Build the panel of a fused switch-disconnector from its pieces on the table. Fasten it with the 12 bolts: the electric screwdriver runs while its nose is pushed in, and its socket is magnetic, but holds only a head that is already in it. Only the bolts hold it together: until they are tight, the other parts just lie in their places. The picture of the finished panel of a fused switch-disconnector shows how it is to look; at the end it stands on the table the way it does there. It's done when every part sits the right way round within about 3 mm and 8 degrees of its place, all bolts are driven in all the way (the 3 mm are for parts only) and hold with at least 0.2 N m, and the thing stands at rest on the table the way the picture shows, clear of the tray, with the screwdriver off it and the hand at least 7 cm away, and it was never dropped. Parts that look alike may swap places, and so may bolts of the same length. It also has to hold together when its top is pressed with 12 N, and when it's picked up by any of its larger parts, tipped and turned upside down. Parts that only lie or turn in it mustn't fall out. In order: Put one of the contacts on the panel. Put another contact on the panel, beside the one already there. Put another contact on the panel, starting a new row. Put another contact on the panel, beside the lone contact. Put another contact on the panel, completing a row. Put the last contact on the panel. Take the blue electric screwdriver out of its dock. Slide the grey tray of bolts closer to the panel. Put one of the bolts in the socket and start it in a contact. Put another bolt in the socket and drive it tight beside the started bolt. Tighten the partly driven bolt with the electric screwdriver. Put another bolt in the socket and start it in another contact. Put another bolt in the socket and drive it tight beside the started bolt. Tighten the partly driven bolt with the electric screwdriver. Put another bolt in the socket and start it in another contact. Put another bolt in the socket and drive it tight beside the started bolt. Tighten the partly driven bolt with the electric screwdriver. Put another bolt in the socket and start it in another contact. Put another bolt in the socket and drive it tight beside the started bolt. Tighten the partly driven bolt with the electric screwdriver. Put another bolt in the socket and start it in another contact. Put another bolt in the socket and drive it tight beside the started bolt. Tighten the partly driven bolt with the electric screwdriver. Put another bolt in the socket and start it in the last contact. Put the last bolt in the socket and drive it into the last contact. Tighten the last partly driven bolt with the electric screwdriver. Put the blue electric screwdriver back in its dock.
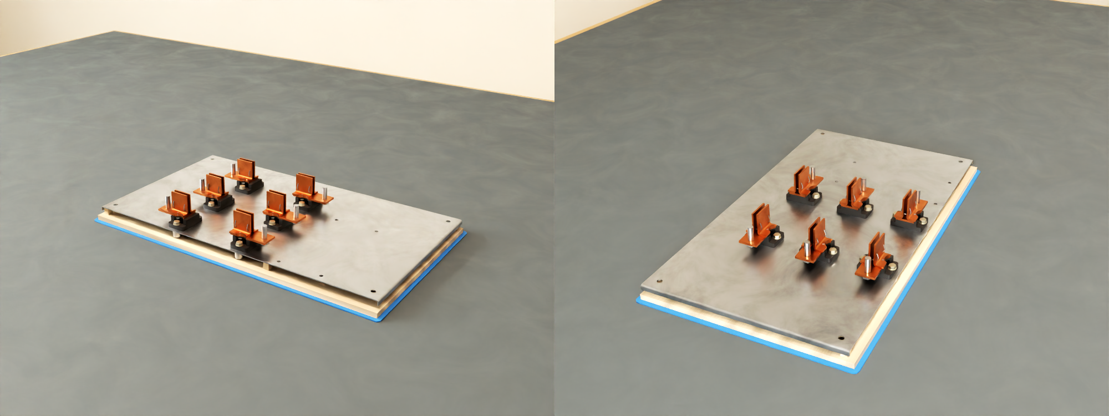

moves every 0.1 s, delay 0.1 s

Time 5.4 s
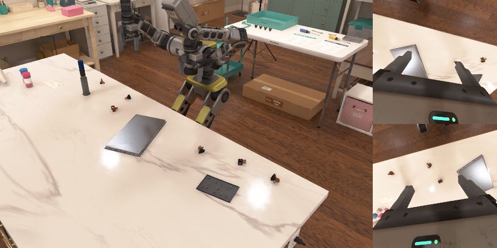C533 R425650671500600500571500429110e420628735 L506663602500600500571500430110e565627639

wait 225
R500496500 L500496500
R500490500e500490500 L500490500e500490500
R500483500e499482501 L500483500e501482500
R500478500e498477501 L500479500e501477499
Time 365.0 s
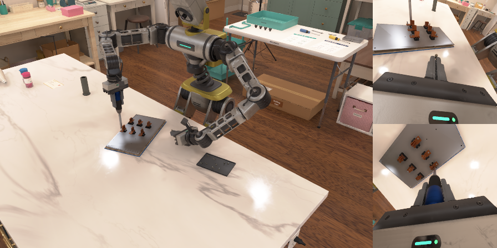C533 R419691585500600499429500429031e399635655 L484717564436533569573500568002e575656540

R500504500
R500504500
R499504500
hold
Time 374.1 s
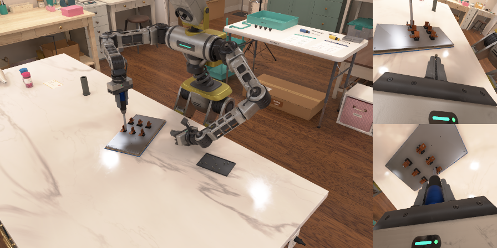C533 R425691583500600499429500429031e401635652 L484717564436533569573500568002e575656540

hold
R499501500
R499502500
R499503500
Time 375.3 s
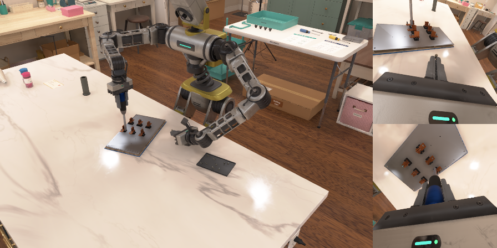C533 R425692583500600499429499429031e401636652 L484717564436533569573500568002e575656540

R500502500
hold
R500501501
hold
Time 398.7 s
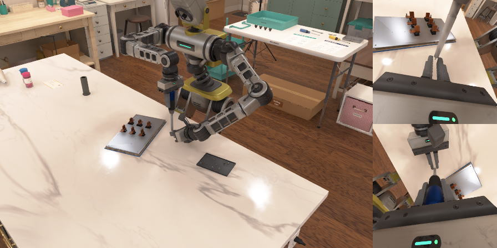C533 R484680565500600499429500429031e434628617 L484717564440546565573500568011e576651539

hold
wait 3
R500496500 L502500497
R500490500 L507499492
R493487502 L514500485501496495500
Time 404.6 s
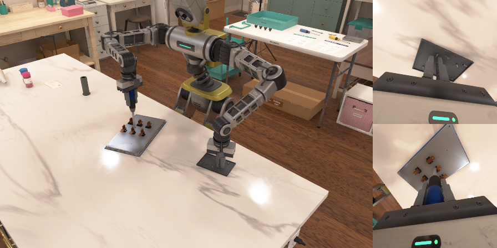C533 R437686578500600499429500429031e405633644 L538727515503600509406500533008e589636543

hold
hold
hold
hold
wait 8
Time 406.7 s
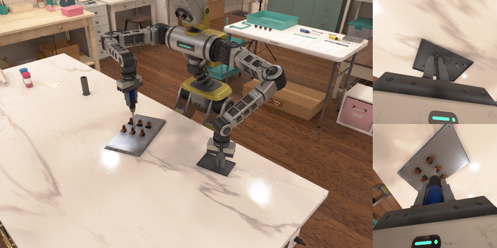C533 R437686578500600499429500429031e405633644 L538727515503600509406500533008e589636543

R500504500 L500506501500502500500
R499504500 L500505500500502500500
R499503501 L501504500
R499503501 L500503500500501500500
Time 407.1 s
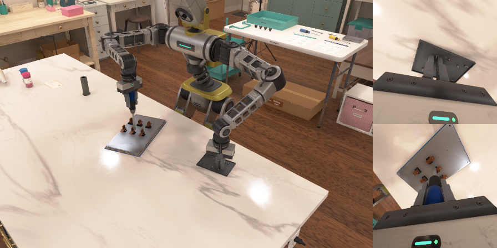C533 R437688578500600499429500429031e405634644 L537730515504600509407500536008e588637543

R500503500 L500502500500501500500
R500502500
R500502501 L500501501500501500500
L500501501500501500503
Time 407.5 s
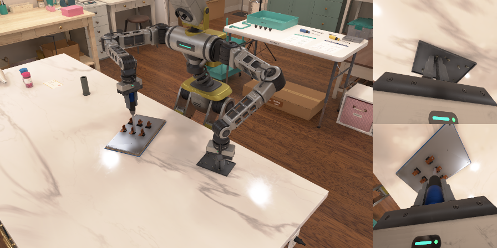C533 R437689579500600499429500429031e405634644 L537730516504599509407500537008e587637542

R501501500 L500501501500500500503
L500501501500500500489
R500500502
R499500503
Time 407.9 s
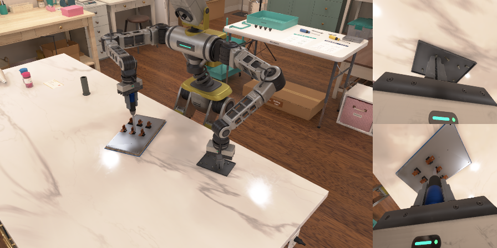C533 R437690579500600499429500429031e405635644 L537730516504600509407500537002e587637542

R499500501
R499500499
R500500498
R501500498
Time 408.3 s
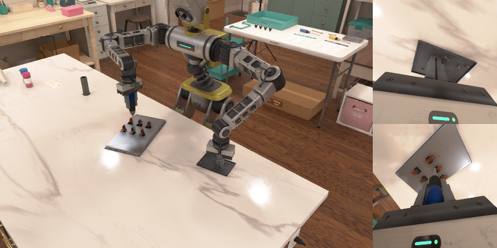C533 R436690579501600499429500429031e405635645 L537730516504600509407500538002e587637542

R502500499
R502500501
R500500501
R498500500
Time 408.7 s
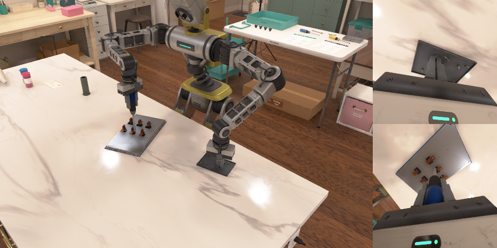C533 R437690579500600499429499429031e405635644 L537730516504600509407500538002e587637542

R498501499
hold
R500501499
hold
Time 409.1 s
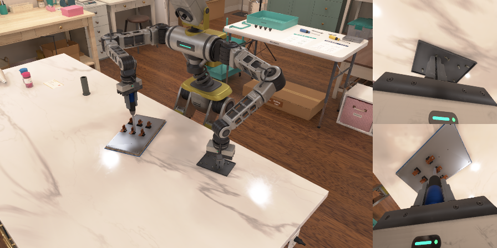C533 R437690579501600499429500429031e405635644 L537730516504600509407500537002e587637542

R500502500
hold
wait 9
R500501500 L500500500
R500500500 L500495499
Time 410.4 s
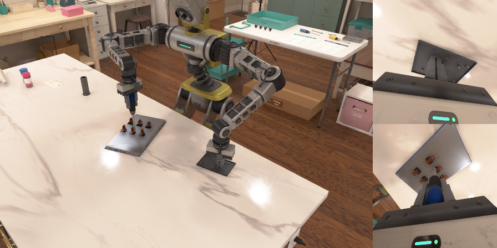C533 R437690579501600499429500429031e405635644 L537730516504600509407500537002e587637542

R500498500 L498488501501502502500
R500497499 L490485508502509508500
L482487516504517515500
R500498499 L475492520506523520500
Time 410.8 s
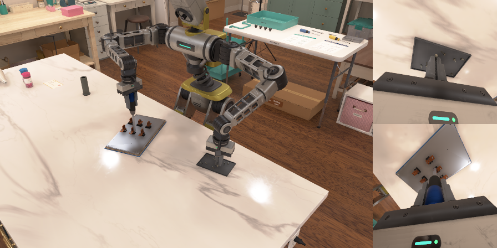C533 R437689579500600499429500429031e405635644 L535726518497599511411492546001e590637544

R500500499 L472496523508527524500
R500501500 L471498525508529525500
R500501501 L471498526507529526500
R499501500 L470497528505528527500
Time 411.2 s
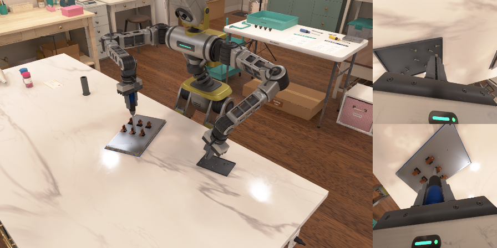C533 R437690579500600499429500429031e405635644 L523724528471592528444460573001e592638546

R499500499 L470496528504526529500
R501500499 L471495527502525530500
L471495526500524531500
R501500502 L472495527498522533500
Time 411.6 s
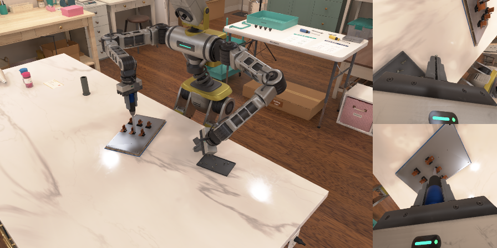C533 R437690578500600499429500429031e405635644 L510722539450573547496444583001e590641544

R500500503 L472495528498519534500e488515496
R499499501 L473496527497517535500
R498499499 L474496525496515536500
R500500498 L474495524495514537500
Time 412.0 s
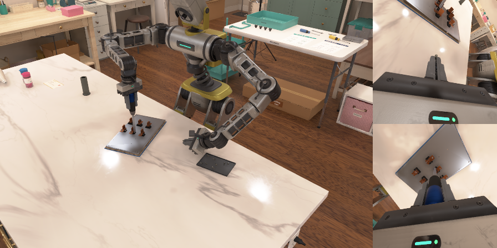C533 R436690579501600499429500429031e405635645 L497720551435546560545459579001e584648542

L475493524495514536500
R501500500 L477494523496512531500
R501500501 L480497521497509524500
L486499516498505514500
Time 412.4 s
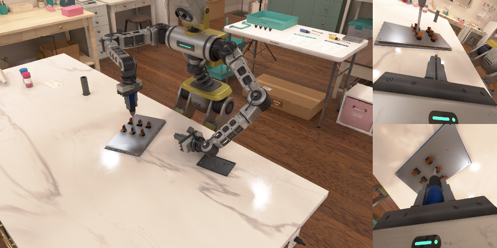C533 R437691579500600499429500429031e405635644 L487718561432517571571493570001e576660542

R500500501 L492499511499502505500
L496499505
R500500500
hold
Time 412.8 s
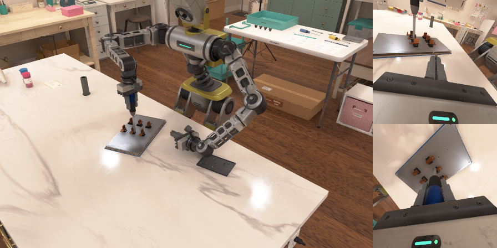C533 R437691579500600499429500429031e405635644 L483718565433512573573500568001e573665543

hold
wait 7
R500500500
R500501500
R501502500
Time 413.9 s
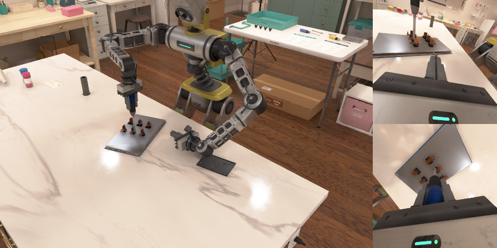C533 R437691579500600499429500429031e405635644 L483718564433512573573499568001e573665543

R500501501
hold
R498500501
R498500500
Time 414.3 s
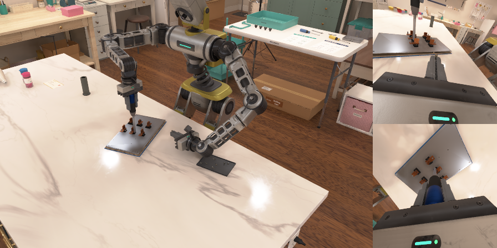C533 R437691579501600499429499429031e405636644 L483718564433512573573499568001e573665543

R499500499
R501500498
R502500499
R502500501
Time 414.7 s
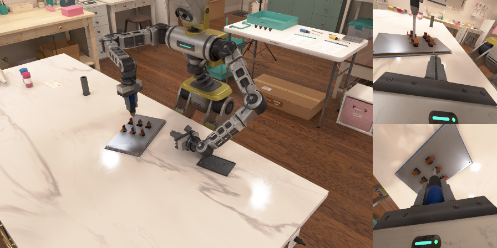C533 R437691579500600500429500429031e405636644 L483718564433512573573499568001e573665543

R500500502
R498500502
R498500501
R499500500
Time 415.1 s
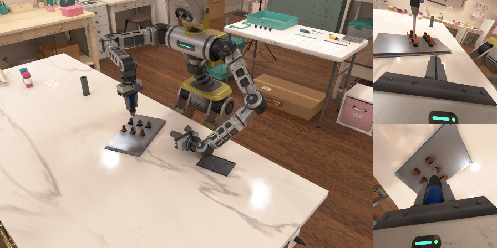C533 R436691579501600498429500429031e405636645 L483718564433512573573499568001e573665543

R500500499
hold
hold
hold
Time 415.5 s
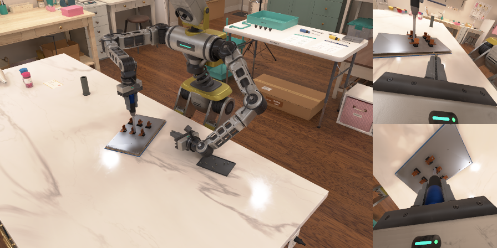C533 R437691579501600499429500429031e405636644 L483718564433512573573499568001e573665543

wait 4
R500501500
R501502500
R501503500
R501504501
hold
R500504501
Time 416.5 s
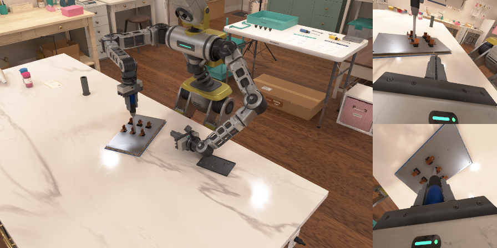C533 R437692579500600499429499429031e405636644 L484718564433512573573499568001e573665543

hold
hold
hold
R500504500
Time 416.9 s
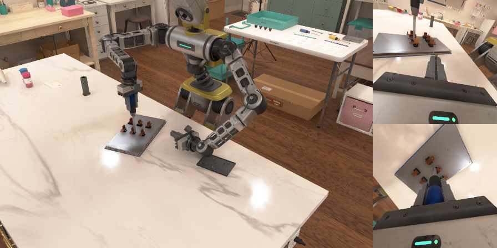C533 R437692579500600499429499429031e405636644 L484718564433512573573499568001e573665543

L500500500
R501504500
hold
hold
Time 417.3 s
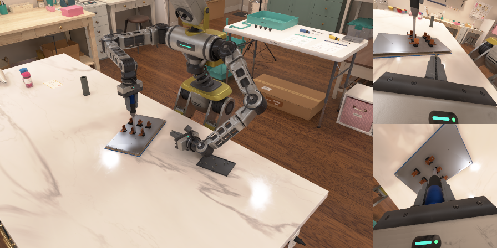C533 R437692579500600499429499429031e405636644 L484718565433512573573499568001e573665543

hold
hold
hold
hold
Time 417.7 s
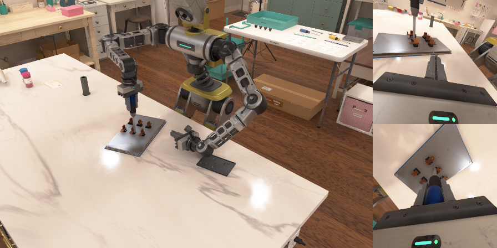C533 R437692579500600499429499429031e405636644 L484718565433512573573499568001e573665543

R501502501
R501500500
R500499500
hold
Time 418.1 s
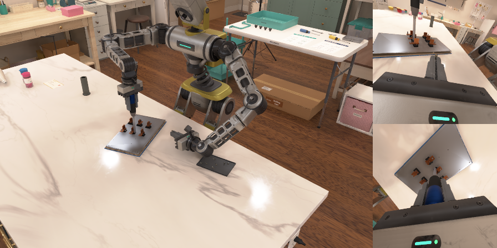C533 R437692579500600499429499429031e405636644 L484718565433512573573499568001e573665543

hold
R501500500
hold
hold
hold
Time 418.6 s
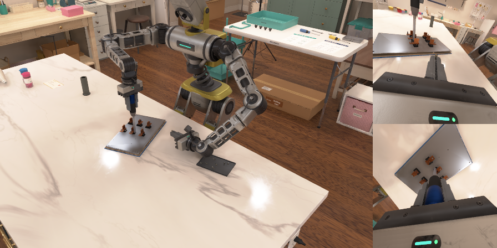C533 R437692579500600499429499429031e405636644 L484718564433512573573499568001e573665543

hold
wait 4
R500499500
R500495500
R500488500
